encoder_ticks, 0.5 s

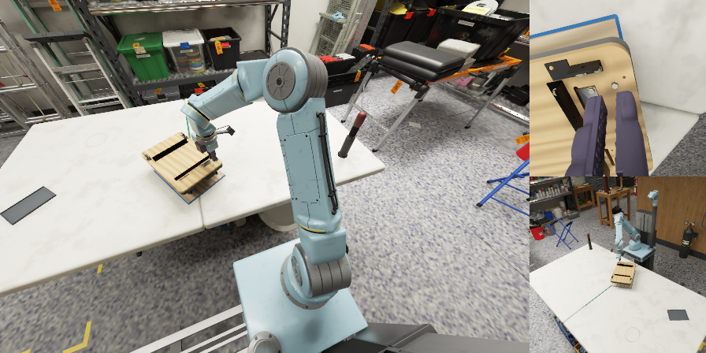R joints 7 34 42 99 -45 67 -93, 533 183 136, 0 0 -100, -87 -49 0, 9. Torso joints 404. Base. Camera 11 159 625, 59 -21 -78, -34 -94 0
2133,2435,2522,3175,1539,2810,986,9,404,0,0,2048

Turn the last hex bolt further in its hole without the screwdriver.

2128,2448,2519,3185,1537,2788,995,9,404,0,0,2048
